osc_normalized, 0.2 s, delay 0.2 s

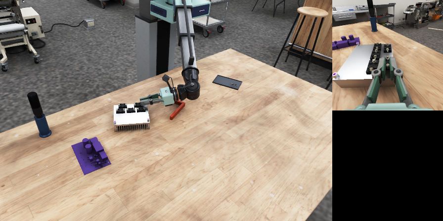R 582 -659 63, -49 -85 -20, -86 50 0, 8. Base. Camera 1339 -1187 723, -59 52 -61, 64 77 4

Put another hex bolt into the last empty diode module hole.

[0.000, 0.000, 0.000, 0.000, 0.000, 0.000, 0.66, 0.000, 0.000, 0.000]
